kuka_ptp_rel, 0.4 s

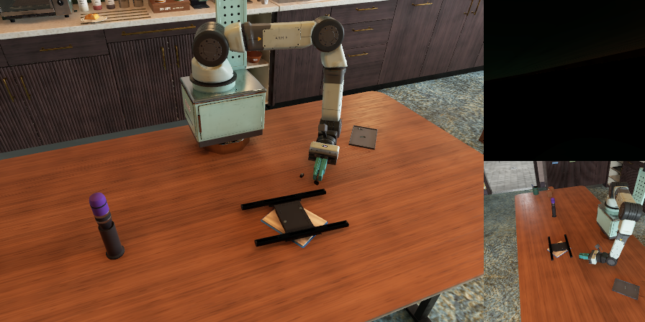R joints -70 79 -8 98 -69 68 -5, 356 205 793, 74 -62 -27, 64 76 1, 6. Camera 1099 -329 1505, -76 28 -59, 35 94 -1

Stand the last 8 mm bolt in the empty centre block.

PTP_REL {A1 -0.05, A2 0.14, A3 0.10, A4 -0.34, A5 0.15, A6 0.17, A7 -0.17}
GRIP(0.0)
